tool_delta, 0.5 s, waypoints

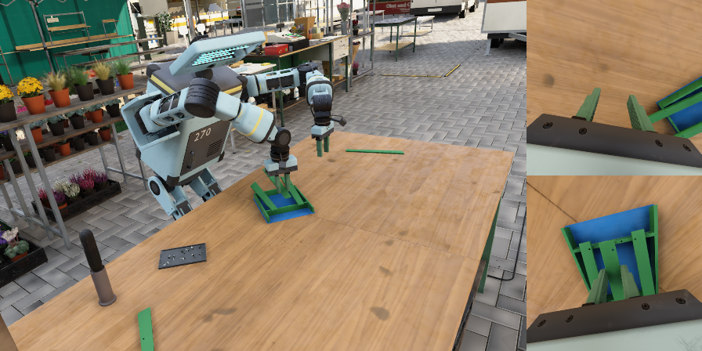R 16 646 1285, 2 100 2, -96 3 -29, 24. L 200 603 1517, -1 100 0, -58 0 -81, 49. Base. Camera 1484, -4 41 91, 100 9 0

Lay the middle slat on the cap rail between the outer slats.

R500503518497502501476 L500500500 B500500500
